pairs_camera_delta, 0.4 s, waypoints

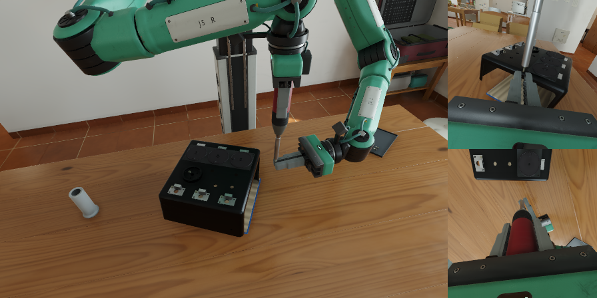R 121 -91 520, 8 74 67, 10 -67 73, 36. L 144 38 639, -97 23 -1, -16 -65 74, 5. Camera 624, -8 -74 -67

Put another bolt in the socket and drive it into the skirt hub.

R: position x=-6 y=-4 z=-3 grip=-36 | L: position x=+12 y=-3 z=+2 rotation rx=+0.5 ry=+0.0 rz=+0.0 grip=+6
